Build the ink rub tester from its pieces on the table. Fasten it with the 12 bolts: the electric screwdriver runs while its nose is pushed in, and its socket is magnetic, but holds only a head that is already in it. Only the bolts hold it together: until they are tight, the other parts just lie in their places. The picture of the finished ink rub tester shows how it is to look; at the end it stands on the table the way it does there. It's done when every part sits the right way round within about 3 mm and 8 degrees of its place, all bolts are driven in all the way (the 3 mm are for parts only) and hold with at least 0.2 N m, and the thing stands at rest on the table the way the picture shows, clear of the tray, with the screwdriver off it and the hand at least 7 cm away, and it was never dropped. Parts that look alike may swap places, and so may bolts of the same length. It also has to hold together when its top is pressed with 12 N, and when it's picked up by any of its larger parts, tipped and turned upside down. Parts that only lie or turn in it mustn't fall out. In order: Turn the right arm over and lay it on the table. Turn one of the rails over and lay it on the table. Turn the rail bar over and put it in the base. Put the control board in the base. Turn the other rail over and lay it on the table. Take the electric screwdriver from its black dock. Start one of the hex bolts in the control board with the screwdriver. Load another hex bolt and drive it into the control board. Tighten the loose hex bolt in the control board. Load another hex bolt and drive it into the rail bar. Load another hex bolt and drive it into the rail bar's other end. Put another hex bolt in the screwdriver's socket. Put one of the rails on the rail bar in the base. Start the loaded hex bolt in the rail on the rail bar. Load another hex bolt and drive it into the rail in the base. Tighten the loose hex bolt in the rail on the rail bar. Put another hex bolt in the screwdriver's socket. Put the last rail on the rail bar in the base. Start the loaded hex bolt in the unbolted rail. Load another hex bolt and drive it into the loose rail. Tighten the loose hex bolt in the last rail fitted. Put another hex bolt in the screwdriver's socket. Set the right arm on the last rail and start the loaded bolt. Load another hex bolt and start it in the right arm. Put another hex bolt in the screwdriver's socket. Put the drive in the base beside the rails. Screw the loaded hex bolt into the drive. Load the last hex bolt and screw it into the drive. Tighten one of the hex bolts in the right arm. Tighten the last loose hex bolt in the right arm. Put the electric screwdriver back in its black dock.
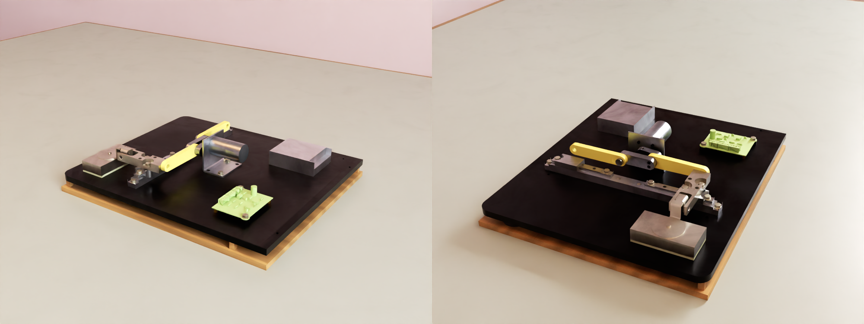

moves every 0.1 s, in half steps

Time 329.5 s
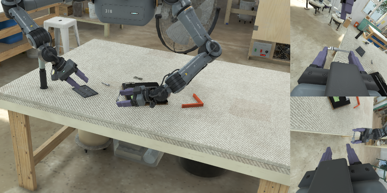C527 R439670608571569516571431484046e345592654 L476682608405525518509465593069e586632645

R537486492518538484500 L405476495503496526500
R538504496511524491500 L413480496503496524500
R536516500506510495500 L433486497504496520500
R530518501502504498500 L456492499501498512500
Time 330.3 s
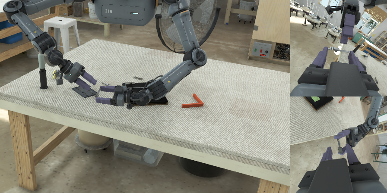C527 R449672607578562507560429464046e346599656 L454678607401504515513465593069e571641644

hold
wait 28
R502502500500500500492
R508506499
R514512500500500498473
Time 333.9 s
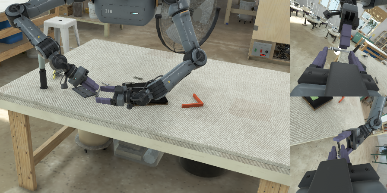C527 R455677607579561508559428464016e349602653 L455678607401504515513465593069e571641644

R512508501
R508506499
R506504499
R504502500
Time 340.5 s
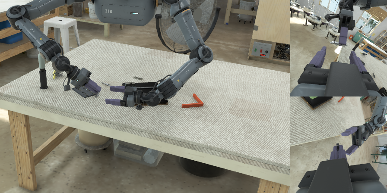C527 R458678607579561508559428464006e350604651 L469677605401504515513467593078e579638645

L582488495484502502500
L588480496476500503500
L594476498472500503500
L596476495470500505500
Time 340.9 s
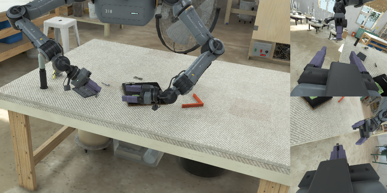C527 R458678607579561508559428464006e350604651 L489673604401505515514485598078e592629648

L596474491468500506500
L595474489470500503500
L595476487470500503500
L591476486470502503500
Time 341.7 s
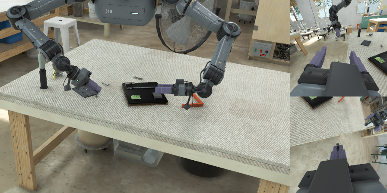C527 R458678607579561508559428464006e350604651 L524664601401506513514523596078e610609654

L512496499
L504500500
hold
hold
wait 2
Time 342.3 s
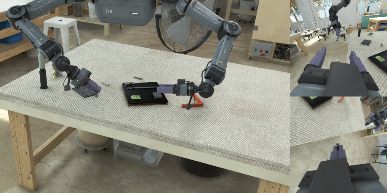C527 R458678607579561508559428464006e350604651 L525664601401506512514524596078e610608654

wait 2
B498499502
B493497506
B486495512
B479492519
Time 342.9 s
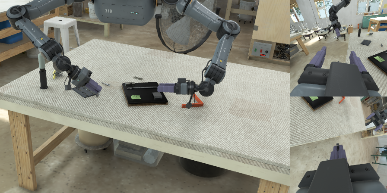C527 R459678609579561509560428466006e351604652 L526664605401506511512525596078e610608660

B472489525
B466486530
L498500502 B460483536
B454481541
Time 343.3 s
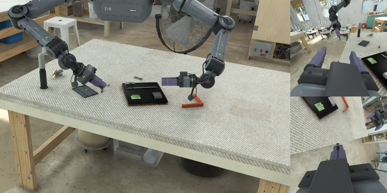C527 R463678623578561517563428471006e351604656 L530664625400506502503525597078e609608687

B450479545
B446477548
B443475552
B440474555
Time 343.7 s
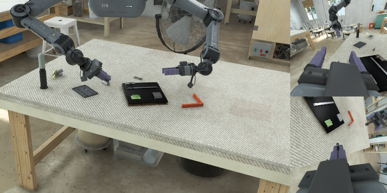C527 R466678646574561528566428481006e351604662 L533663658401506487489525596078e601608731

B438473556
B436472557
B435472558
B436472559
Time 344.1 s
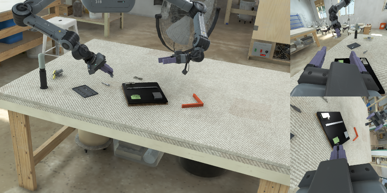C527 R466678674568561541569428493006e349604669 L529664697405506469472524593078e584608782

B437472558
B438473556
B440474554
B443475551
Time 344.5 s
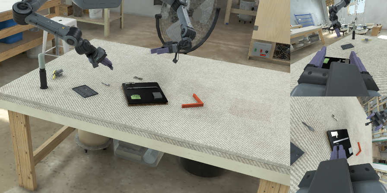C527 R460678701560561552569428505006e347604676 L519664735412506453456524586078e558608827

B447477548
B451479544
B456482540
B462484535
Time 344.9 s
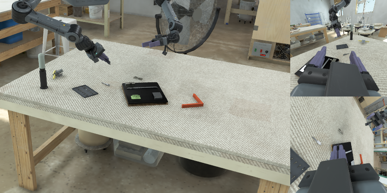C527 R453678721553561560568428514006e344604680 L506664763419506442444524580078e532608860

B467487529
B473489524
B480492518
B487495512
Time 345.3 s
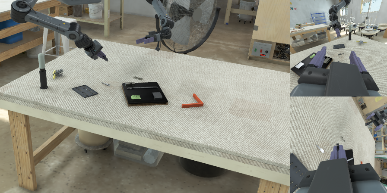C527 R447678732548561563566428519006e342604683 L497664778424506436439524575078e516608876

B494498505
hold
hold
hold
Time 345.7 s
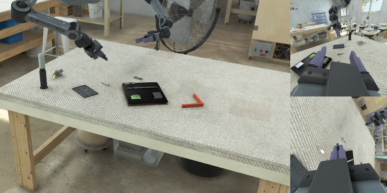C527 R447678733547561564566428520006e342604683 L497664779424506435438525574078e514608878

hold
hold
hold
hold
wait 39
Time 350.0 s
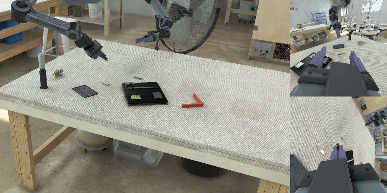C527 R447678733547561564566428520006e342604683 L497664779424506435438524575078e514608878

R503506505499504504500
R509516511495510509500
R517530520491518516500
R523542528489526525500
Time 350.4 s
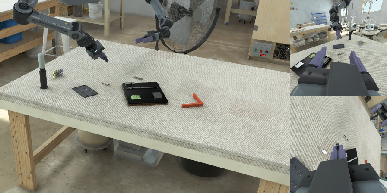C527 R449682735547566558573433517006e344606684 L496664779424506435438524575078e514608878

R531550535485534532500
R536556540481538537500
R538558544481538537500
R537556546481540537500
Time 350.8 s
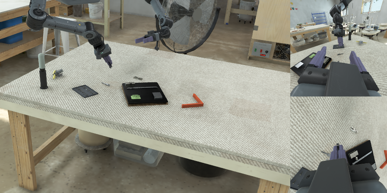C527 R457697744539586534591459498006e360613687 L497664779424506435438524575078e514608878

R534552546481540537500
R533550545481538537500
R532552542480538538500
R532550539480540538500
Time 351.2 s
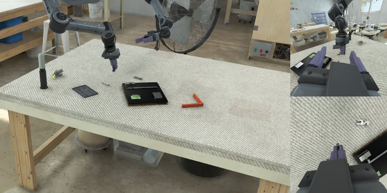C527 R463709752519597512595484474006e387620700 L496664779424506435438524575078e514608878

R529548539481540537500
R525548538484536534500
R516548527489526525500
R507544514492514515500
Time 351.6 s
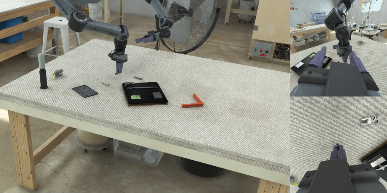C527 R467719759499600499589501453006e408623722 L497664779424506435438524575078e514608878

R500536503496506507500
R501528501
R503516500
hold
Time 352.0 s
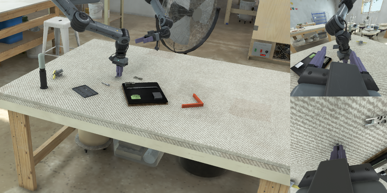C527 R467724759497600498588502452006e411624727 L497664779424506435438524575078e514608878

hold
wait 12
R500504500
R500510500501500499500
R501512501503500497500
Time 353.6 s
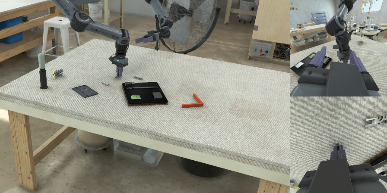C527 R467725759497600498588502452006e410625727 L497664779424506435438524575078e514608878

R500510500
R500506500
R500504500
R500504500
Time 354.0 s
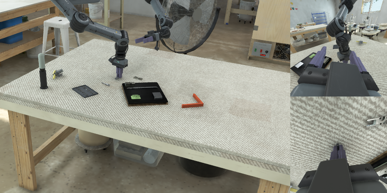C527 R467727759498600499588501452006e410625727 L497664779424506435438524575078e514608878

R500504500
R500504500
hold
hold
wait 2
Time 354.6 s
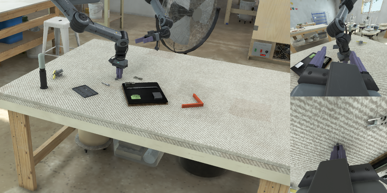C527 R467728759498600499588501452006e410626728 L497664779424506435438524575078e514608878

hold
hold
hold
hold
R500500500500500500514
R500500500500500500508
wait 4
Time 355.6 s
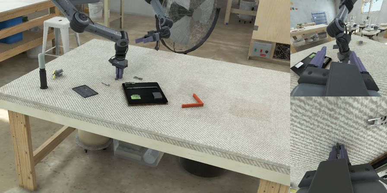C527 R467728759498600499588501452014e410626728 L497664779424506435438524575078e514608878

R501496499
R503486500
R503476500500500500516
R500464500
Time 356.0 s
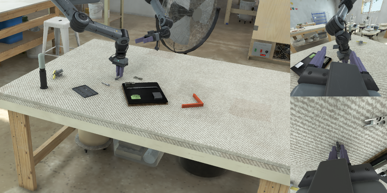C527 R467724759498600499588501452014e410625727 L497664779424506435438524575078e514608878

R499460499500500500525
R499468499e505484486
R500478500
hold
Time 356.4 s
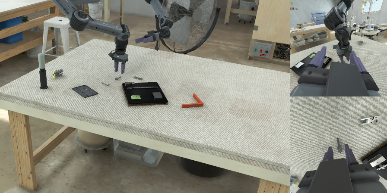C527 R467718759499600499588501452039e410622723 L497664779424506435438524575078e514608878

hold
hold
hold
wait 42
R498498496500502500500
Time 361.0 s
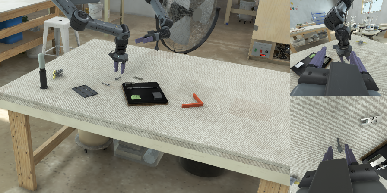C527 R467718759498600499588501452039e410622724 L497664779424506435438524575078e514608878

R494494489500508497500
R486492474500514494500
R476488455499524489500
R468484440499532486500
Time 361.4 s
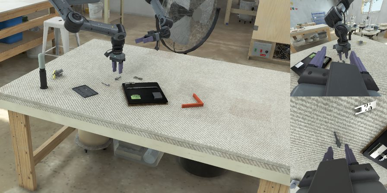C527 R463715752505600498580495440039e404623716 L497664779424506435438524575078e514608878

R462484429499540483500
R460482422499544480500
R455482418499544480500
R454480416499544480500
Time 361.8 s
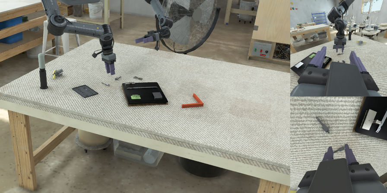C527 R454711734518598493554485418039e384624701 L497664779424506435438524574078e514608878

R454476416497544479500
R454476416497544479500
R457476419499544480500e402480466
R455476421499544480500
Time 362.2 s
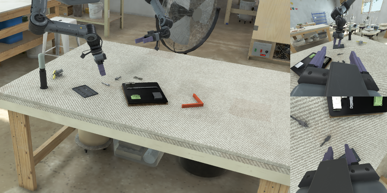C527 R444705716529594484521477405039e361621692 L496664779424506435438524575078e514608878

R455476418499544480500
R452476415499544480500
R454474414497544479500
R455472412497544479500e417466494
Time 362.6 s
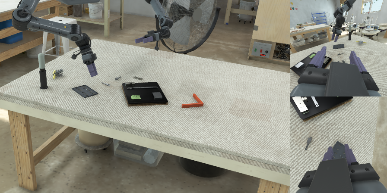C527 R433700697536589471484476404039e340616689 L496664779424506435438524575078e514608878

R455474418497544479500
R457476422499542480500
R460480430499536483500
R468484442498528487500
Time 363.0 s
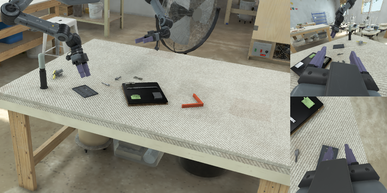C527 R424695680537583459453479414039e325610690 L496664779424506435438524575078e514608878

R479490463498520490500
R489494479500512494500
hold
hold
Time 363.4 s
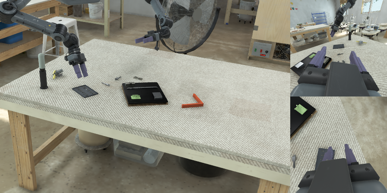C527 R422694676537582456446481418039e322608690 L497664779424506435438524575078e514608878

hold
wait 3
L497500497501500501500
L491500489503502503500
L482502478507504504500
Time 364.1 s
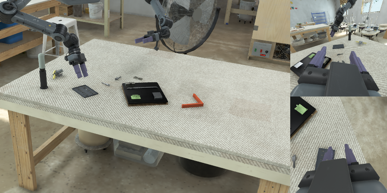C527 R422694676537582456446480418039e322608690 L496664778424506436438523575078e514609877

L472502465512506508500
L463502454518508510500e509516463
L453500445520510510500
L442498438525512508500e511516443
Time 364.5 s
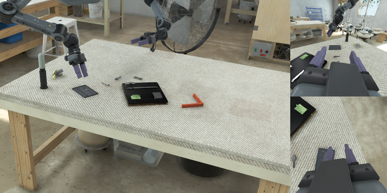C527 R422694676537582456446480418039e322608690 L488664769420508441442509581078e516613869

L434496433530514508500
L428494431533516505500e514508421
L419492431536518502500e516500410
L417490434538520496500e514492400
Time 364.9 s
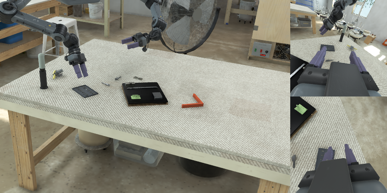C527 R422694676537582456446480418039e322608690 L472662753413517454452486587078e518615852

L414490440542520489500e510484394
L416490447543518482500e509474390
L422492455542516473500e503460388
R500500500 L433496465542514465500e499448387
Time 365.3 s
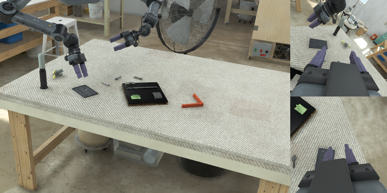C527 R422694676537582456446480418039e322608690 L453659741411540476461463584078e520609828

L447500472540510458500e493438390
L463504478535504454500e487432397
L479504481531500450500e480422405
L495506485525496447500e475418414
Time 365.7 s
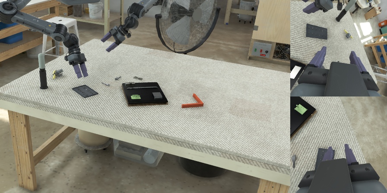C527 R422694676537582456446480418039e322608690 L444660735430571495450456575078e517594805

L510504485519492445500e470418423
L523500486512490444500e466422433
L532496485508490448500e465426443
Re501498496 L536492484504488453500e463430451
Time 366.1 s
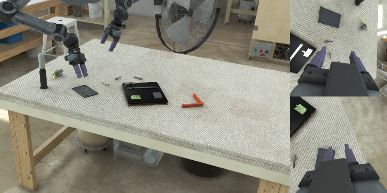C527 R422694676537582456446480418039e322608690 L447661731465594500430473566078e510577790

L539490486500488457500
L535486485498492463500e468446469
L531490490497492470500
L524488491496494478500e479466484
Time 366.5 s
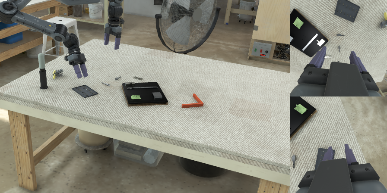C527 R422694676537582456446480418039e322608690 L455659728492600497420495560078e503566783

L517492493498496485500
hold
hold
hold
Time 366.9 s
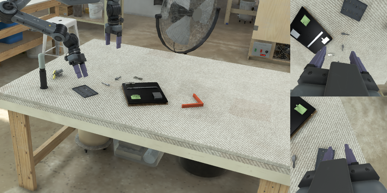C527 R422694676537582456446480418039e322607690 L457658727499600496419501559078e501563781

L500500500
hold
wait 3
R500494500 L500494500
R500484500e500484500 L500484500e500482500
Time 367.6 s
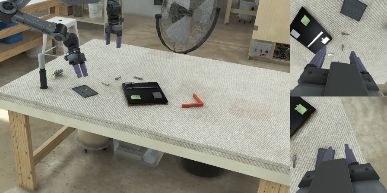C527 R422693676537582456446480418039e322607690 L457657728499600496419501559078e501563781

R501472499e500468500 L500472500
R501460499e500458500 L501462499e499458499
R500452500e500450500 L500452500e500452500
R500444500e500442500 L500442500e500444500
